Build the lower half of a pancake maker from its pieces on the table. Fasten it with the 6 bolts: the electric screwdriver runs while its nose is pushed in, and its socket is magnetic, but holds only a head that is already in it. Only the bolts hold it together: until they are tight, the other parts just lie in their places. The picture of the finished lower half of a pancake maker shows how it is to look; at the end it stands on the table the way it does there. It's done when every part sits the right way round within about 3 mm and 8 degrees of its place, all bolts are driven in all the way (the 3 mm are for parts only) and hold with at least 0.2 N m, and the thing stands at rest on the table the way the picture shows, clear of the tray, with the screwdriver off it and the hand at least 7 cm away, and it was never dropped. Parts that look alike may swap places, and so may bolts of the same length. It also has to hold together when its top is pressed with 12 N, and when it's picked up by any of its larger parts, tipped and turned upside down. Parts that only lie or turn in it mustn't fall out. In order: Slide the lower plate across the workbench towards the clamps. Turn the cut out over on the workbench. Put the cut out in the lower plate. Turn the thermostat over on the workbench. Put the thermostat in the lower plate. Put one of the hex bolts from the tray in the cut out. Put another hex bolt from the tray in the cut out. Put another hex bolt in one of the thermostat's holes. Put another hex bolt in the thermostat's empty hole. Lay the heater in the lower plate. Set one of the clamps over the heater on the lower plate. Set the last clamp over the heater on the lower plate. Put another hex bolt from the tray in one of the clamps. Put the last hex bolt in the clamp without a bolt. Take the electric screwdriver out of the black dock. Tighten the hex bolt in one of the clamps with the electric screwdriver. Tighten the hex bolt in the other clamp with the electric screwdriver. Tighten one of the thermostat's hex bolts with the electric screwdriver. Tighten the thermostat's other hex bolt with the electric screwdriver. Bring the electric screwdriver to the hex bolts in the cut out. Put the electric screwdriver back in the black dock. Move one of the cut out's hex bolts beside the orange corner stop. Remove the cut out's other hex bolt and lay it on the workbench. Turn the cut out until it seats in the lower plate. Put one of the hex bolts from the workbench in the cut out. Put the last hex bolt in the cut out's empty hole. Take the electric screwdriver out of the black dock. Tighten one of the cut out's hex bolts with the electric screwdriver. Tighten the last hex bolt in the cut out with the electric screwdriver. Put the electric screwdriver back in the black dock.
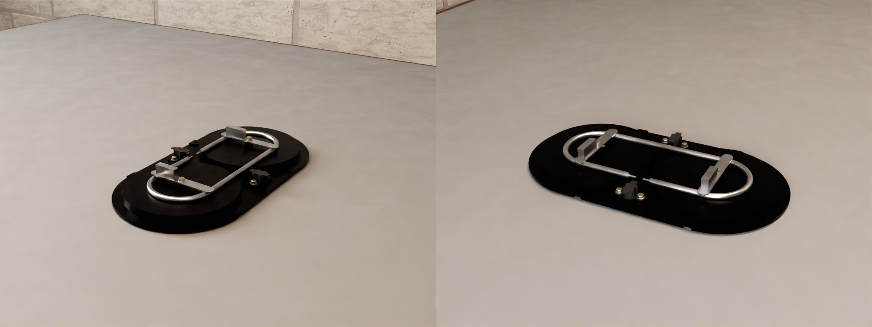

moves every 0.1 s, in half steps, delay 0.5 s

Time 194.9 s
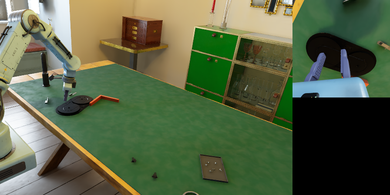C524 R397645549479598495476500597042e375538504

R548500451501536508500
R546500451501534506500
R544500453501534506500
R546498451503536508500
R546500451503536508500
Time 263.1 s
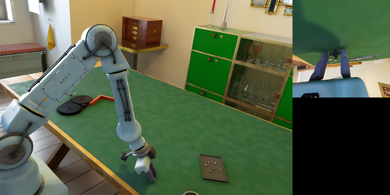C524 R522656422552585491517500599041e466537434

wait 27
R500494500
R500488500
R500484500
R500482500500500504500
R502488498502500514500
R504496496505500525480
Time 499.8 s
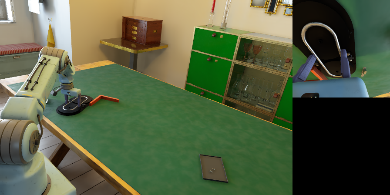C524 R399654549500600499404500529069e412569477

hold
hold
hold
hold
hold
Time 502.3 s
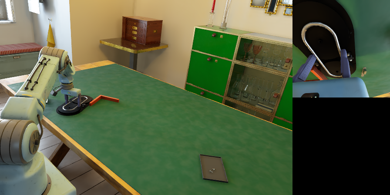C524 R399654549500600499404500529069e412569477

hold
hold
R500502500500500500514
hold
hold
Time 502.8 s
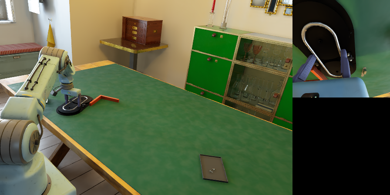C524 R399654549500600499404500529069e412569477

hold
hold
hold
hold
hold
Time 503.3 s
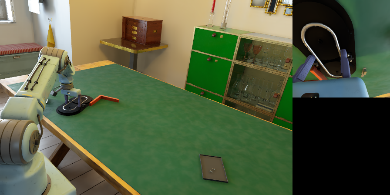C524 R399655549500600499404500529072e412569477

hold
hold
hold
R498498502
R498490502
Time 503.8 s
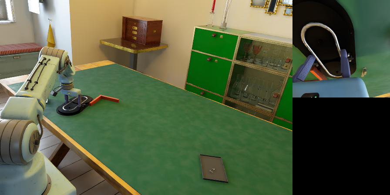C524 R399655549500600499404500529072e412569477

R498482500
R500470498
R500460500
R500464500
R500474500
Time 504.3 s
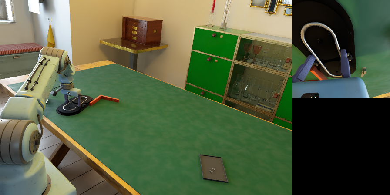C524 R399654549500600499404500529072e412569477

R500488500
hold
hold
hold
hold
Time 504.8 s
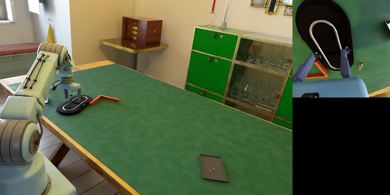C524 R399646549500600499404500529072e411564475

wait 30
B500505500
B500515500
B500529500
B500542500
B500551500
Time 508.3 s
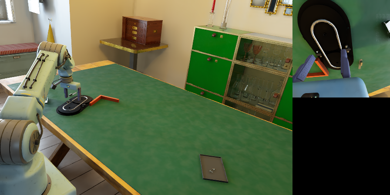C524 R399645549500600499404500529072e411563475

B500556500
B499558500
B499555500
B500550500
B500540500
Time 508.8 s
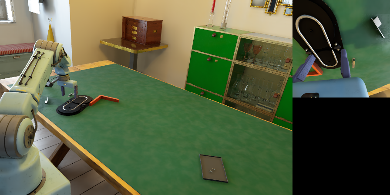C524 R388645559500600499404500529072e399563487

B500529500
B500515500
hold
hold
hold
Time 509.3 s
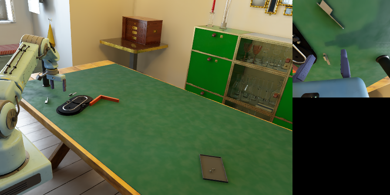C524 R368645578500600499404501529072e380563503

hold
hold
hold
hold
hold
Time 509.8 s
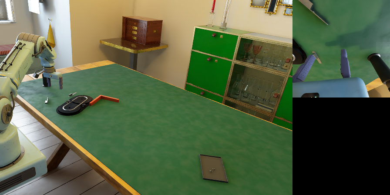C524 R362645583500600499404500529072e375563508

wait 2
R500500500500500500460
R500500498500502500460
R501500494502506500460
R502500486504514498500
R500498478504522496500
R499498472506526497500
R502500468508530497500
R504500466509534495500
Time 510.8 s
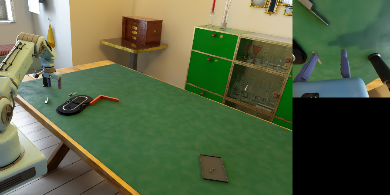C524 R362645583500600499405500530049e375562508

R500500466509534495500
R500500466507534495500
R502500468507534495500
R504500468507534493500
R502500466505532492500
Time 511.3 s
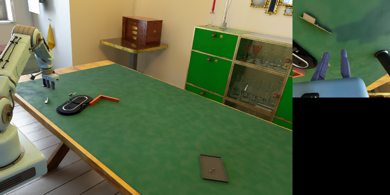C524 R363645576503600504413500549031e373553504

R500500466505532492500
R502500466505534492500
R502504466505534491500
R502512466503534490500
R501522474501526492500
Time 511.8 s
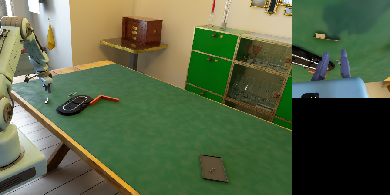C524 R363645567511599510434500575031e366544498

R502534484500516496500
R499534492500508498500
R498524496
R500512498
hold
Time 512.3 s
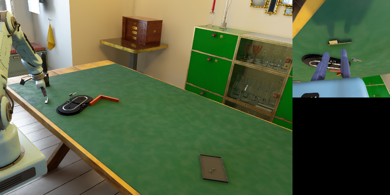C524 R364646558522597509461500592031e355541493

R500500502
hold
hold
hold
hold
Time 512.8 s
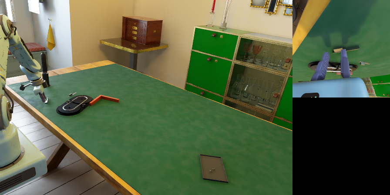C524 R364653555525597507469501595031e351545495

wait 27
R498502502
R498504504500502500500
R497506506
R498508504
R500510502
R502510502
R504508500
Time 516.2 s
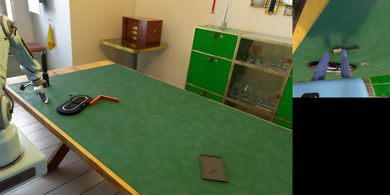C524 R363653556524597507469501595031e351545495

R502508500
R502508500
R502506500
R502502500
hold
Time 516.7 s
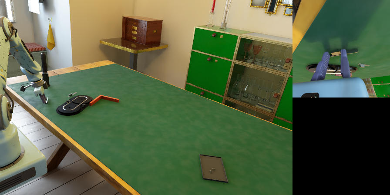C524 R363656557525597507469501595031e350547496

hold
hold
hold
R500500500502500500469
hold
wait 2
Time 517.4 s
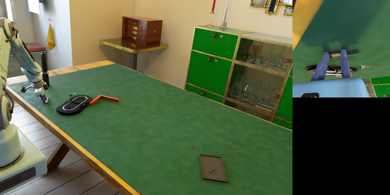C524 R364657557524597507469501595031e351548497

hold
hold
hold
hold
hold
hold
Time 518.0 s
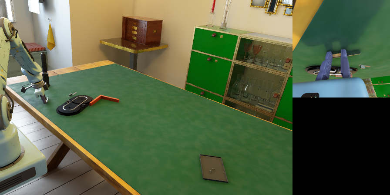C524 R364657557524597508469500595023e351548497

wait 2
R500498500498500502500
R500494500497500506500
R500492500496502514500
R500494500491500525500
R502496502488500531500
R504498500490500535500
R502496500490500535500
R502496500490500535500
R502496500488500537500
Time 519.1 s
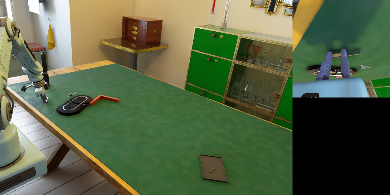C524 R364656556517598505470500595023e359546498

R504498500488500537500
R504498502490500537500
R502500500490500535500
R504498500488500535500
R504500502488498535500
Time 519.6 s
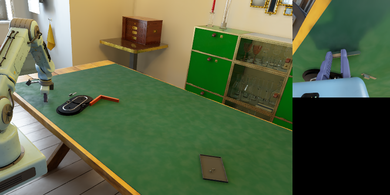C524 R364655557485599495470500595023e382548502

R504500502490500535500
R504500500490500537500
R504500500488500537500
R502502502488500535500
R502502500491500529500
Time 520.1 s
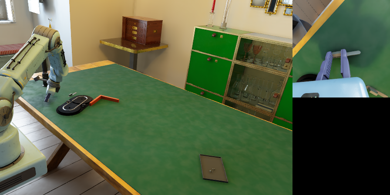C524 R365654557454587485470501595023e400557504

R504502500493500523500
R502500500496500516500
R500504500497500508500
hold
hold
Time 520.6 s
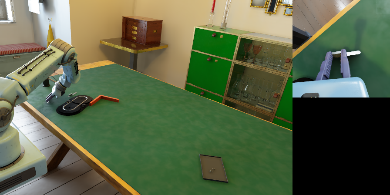C524 R366654558430567477469500595023e411569506

hold
hold
hold
R500500500500500500514
R500500500500500500508
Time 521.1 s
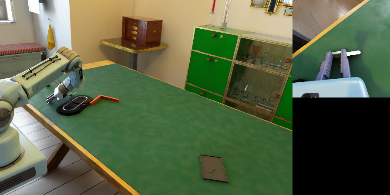C524 R366655558422557474469500595023e415576506

hold
hold
hold
hold
hold
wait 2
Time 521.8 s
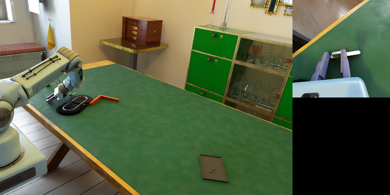C524 R366655558422557475469500595031e415576506

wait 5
R500498500
R500492500
R500486500
R500480500
R500474500
R500466500
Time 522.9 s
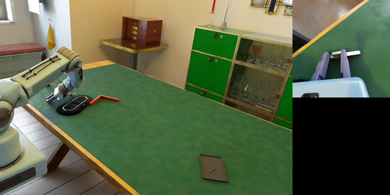C524 R366655558422557475469500595031e415576506

R500464500500500500483
R500472498
R500484500
R500494500
Re506502499
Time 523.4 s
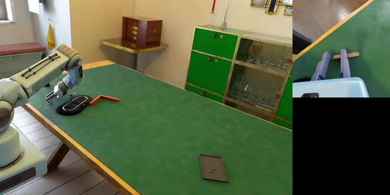C524 R366649558422557475469500595031e415571505

hold
hold
hold
hold
hold
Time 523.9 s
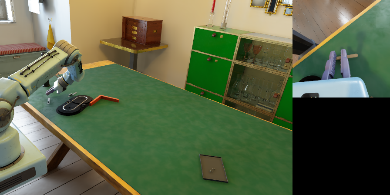C524 R366644558422557475469500595014e415568504

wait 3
B500495500
B500484500
B500469500
B500457500
B501449500
B501447500
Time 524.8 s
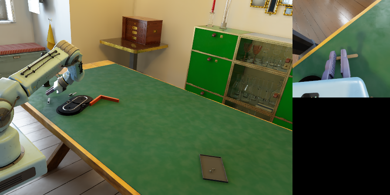C524 R367644557422557474469500595014e416569504

B500449500
B500457500
B500469500
B500485500
hold
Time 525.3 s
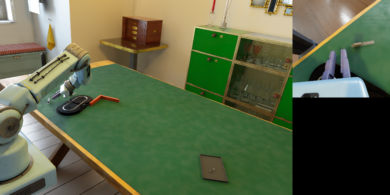C524 R382644544422557475469500595014e429569492

hold
hold
hold
hold
hold
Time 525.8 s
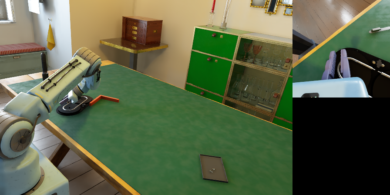C524 R395644531422557475469500595014e444569478

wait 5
R498500502500502500500
R498502504500506498500
R493502507501514494500
R487504513501524492500
R484504516503528490500
R484506516503532490500
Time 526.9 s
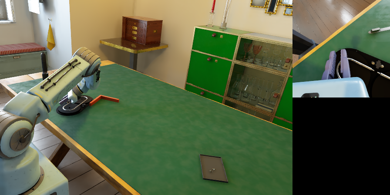C524 R394644532422557475469500595014e444569478

R482504518501534490500
R482506518499534488500
R482504518499532488500
R484506518499534488500
R484506518497534490500
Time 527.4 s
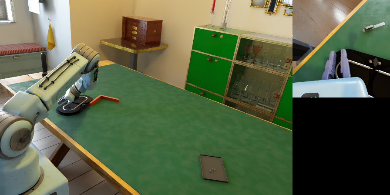C524 R391645535422562490488500599014e442562477

R482506516497534490500
R484504516497534490500
R484506518497534490500
R482506518495532489500
R482506518495532489500
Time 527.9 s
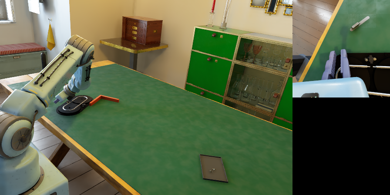C524 R387647540429570512517500599014e438556476

R482504518495534489500
R484504518493534491500
R482506518493532491500
R482506520493532491500
R480506518491534491500
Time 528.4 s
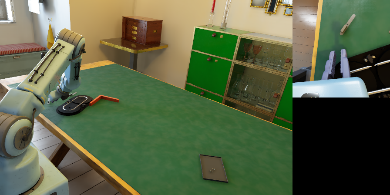C524 R382648545443577530548501588014e428550476

R480506518491534493500
R482506518493534493500
R484506518491534493500
R482504518491532495500
R482506516492528495500
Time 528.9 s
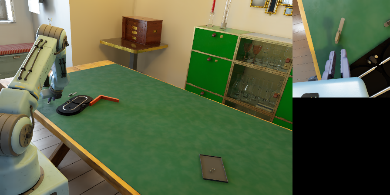C524 R377650550461583540573501569014e410547476

R488504513494522495500
R491502507496514498500
R498502504498508500500
hold
hold
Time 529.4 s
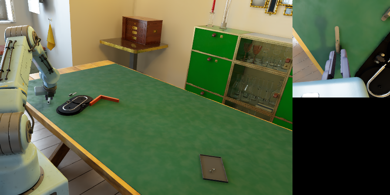C524 R372652555480589541591501542014e382551474

hold
hold
hold
hold
hold
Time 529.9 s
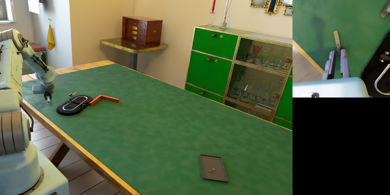C524 R370652557486590540595501531014e373555473

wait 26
R498502500
R498504500
R498508500498502500500
R500508500
R500510500
R502510500
R500510500
R500508500
hold
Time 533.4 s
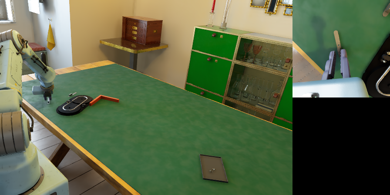C524 R370654556487591540595501530014e372556473

R500502500
hold
hold
hold
R500500500500500498494
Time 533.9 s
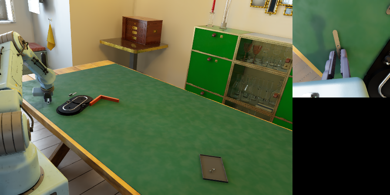C524 R370656557487591540595501530014e372557474

hold
hold
R500500500500500500497
hold
hold
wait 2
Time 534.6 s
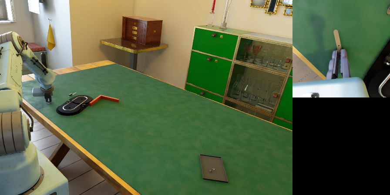C524 R370656557487591540595500530007e372558473

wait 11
R500498500
R500492500
R500484500
R502468500
R502456498500496500500
R504456496500482500500
R508468497500472500500
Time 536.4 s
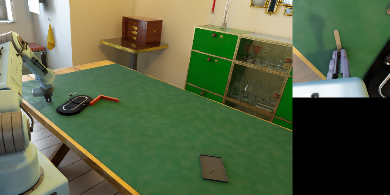C524 R370656557487591540595500530006e372558473

R510480497500466500500
R509494493500464502500
R511498495500464502500
R511500495500464500500
R507498493500464500500
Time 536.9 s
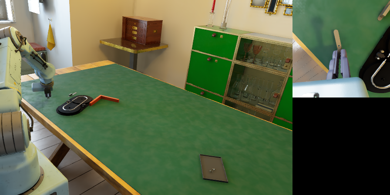C524 R370647556485591539593500535006e373552471

R509500493500464500500
R511500495500464500500
R511500495498464500500
R511500493498464500500
R509500493500464500500
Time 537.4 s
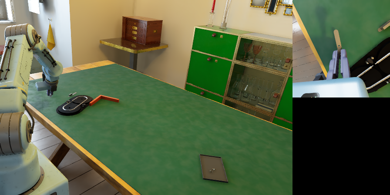C524 R373645555473591532576500565006e386548474

R511500495500464500500
R511498495500464500500
R509500495500464500500
R509500495500466500500
R509500495500464500500
